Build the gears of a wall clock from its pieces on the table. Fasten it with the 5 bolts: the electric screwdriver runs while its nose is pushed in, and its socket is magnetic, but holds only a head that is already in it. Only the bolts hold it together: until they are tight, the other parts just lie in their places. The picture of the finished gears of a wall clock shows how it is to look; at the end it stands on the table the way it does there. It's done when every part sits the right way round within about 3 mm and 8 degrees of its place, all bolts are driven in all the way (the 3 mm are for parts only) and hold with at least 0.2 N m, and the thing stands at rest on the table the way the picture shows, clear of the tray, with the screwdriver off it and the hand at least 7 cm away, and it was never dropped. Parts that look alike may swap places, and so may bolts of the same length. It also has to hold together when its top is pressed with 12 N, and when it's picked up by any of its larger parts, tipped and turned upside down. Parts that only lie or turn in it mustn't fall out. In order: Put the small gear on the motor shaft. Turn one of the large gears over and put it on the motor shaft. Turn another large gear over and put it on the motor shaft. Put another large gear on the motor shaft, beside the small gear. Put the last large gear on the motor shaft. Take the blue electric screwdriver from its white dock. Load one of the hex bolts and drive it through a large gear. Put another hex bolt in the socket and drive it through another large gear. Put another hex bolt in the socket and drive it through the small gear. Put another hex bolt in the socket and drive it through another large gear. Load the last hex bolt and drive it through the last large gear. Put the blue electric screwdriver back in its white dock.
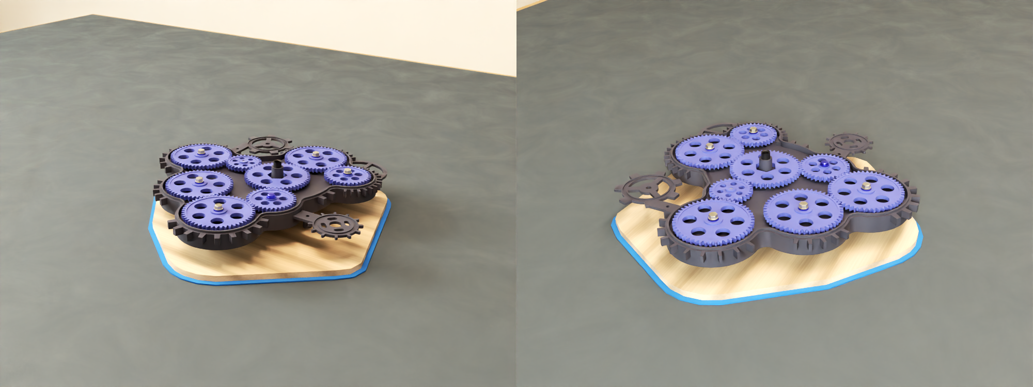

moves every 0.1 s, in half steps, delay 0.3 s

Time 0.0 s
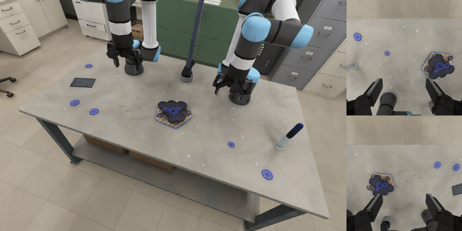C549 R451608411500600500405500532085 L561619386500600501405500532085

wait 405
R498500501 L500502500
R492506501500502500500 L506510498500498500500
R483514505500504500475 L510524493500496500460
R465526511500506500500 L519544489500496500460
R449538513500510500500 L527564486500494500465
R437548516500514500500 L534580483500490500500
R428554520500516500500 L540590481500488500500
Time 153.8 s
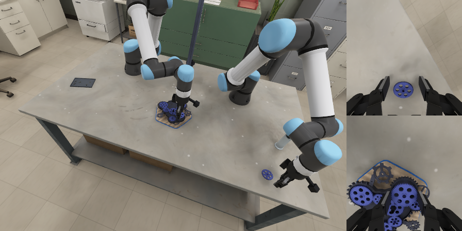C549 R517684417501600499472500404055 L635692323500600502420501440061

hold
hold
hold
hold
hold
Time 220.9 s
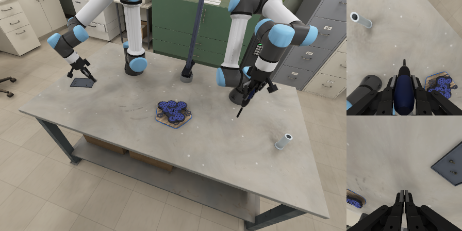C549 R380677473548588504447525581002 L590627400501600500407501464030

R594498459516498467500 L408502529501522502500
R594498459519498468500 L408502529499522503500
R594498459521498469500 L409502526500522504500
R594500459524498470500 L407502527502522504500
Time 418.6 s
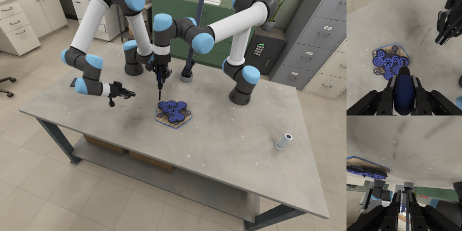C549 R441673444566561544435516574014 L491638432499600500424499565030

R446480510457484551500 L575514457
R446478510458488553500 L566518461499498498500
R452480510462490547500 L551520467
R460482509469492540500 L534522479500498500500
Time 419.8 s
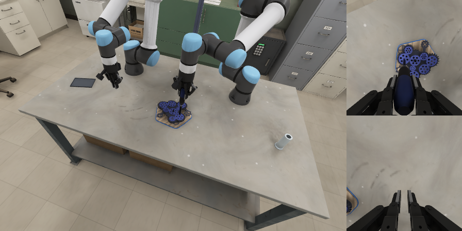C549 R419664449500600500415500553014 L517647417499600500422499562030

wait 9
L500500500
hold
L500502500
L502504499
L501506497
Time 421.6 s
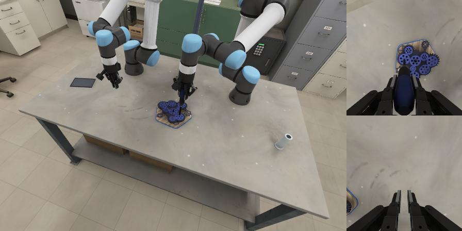C549 R419664449500600500415500553014 L517648416499600500422499562030

L500500500
hold
hold
hold
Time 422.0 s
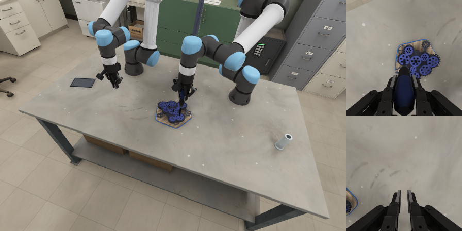C549 R419664449500600500415500553014 L517650416499600500422499562030

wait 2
L500500500
L500504500
L500506500
L500506500
L500508500
L499508498
hold
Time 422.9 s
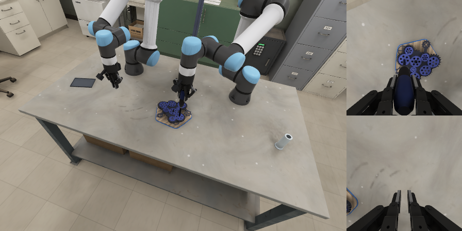C549 R419664449500600500415500553014 L517651416499600500422499562030

L502506499
hold
L503506501
L501508502
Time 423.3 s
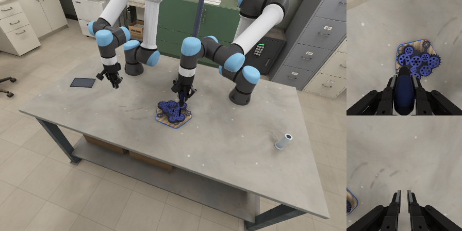C549 R419664449500600500415500553014 L517651416499600501422499562030

L499508503
hold
L498506501
L497506499500500500500
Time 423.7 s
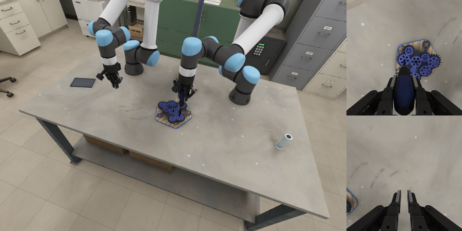C549 R419664449500600500415500553014 L517651416499600500422499562030

L499506498
hold
L502508499
hold
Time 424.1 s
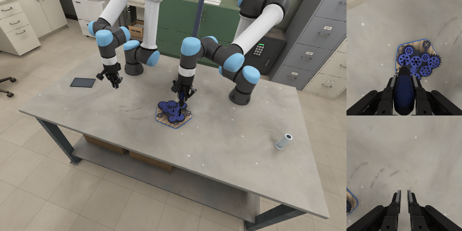C549 R419664449500600500415500553014 L517651416500600500422500562030

hold
hold
hold
hold
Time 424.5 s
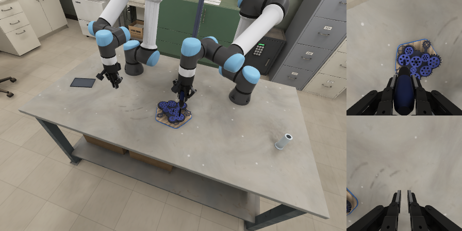C549 R419664449500600500415500553014 L517652416499600501422499562030

hold
hold
L501508502
hold
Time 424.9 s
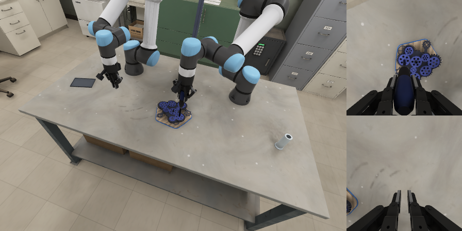C549 R419664449500600500415500553014 L517652416499600501422499562030

hold
hold
hold
L500508500
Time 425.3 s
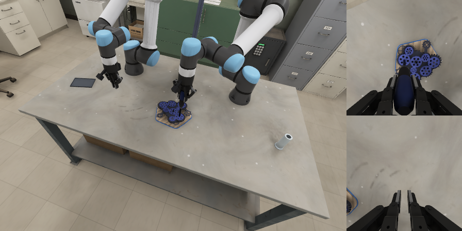C549 R419664449500600500415500553014 L517652416499600500422499562030

hold
hold
hold
hold
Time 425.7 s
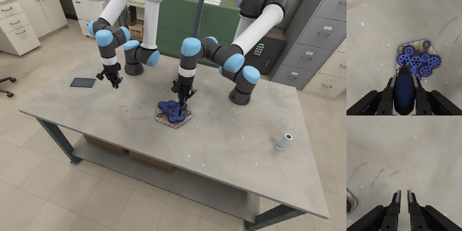C549 R419664449500600500415500553014 L517652416499600500422499562030

hold
L500508500
hold
hold
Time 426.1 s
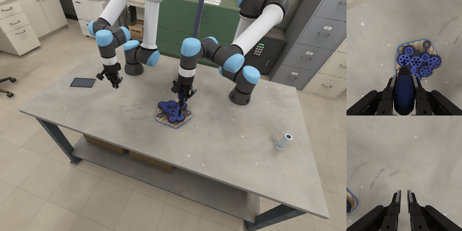C549 R419664449500600500415500553014 L517652416499600500422499562030

hold
hold
hold
hold
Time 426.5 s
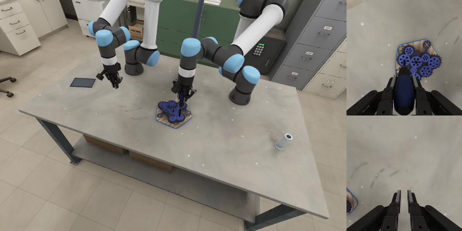C549 R419664449500600500415500553014 L517652416499600500422499562030

hold
L502508499
hold
hold
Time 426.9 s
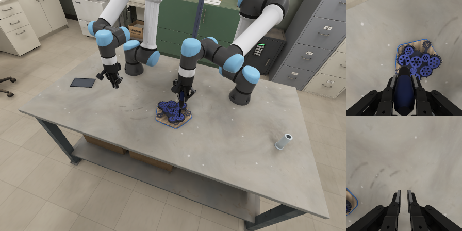C549 R419664449500600500415500553014 L517652416499600500422499562030

L500506500
hold
L500508500
hold
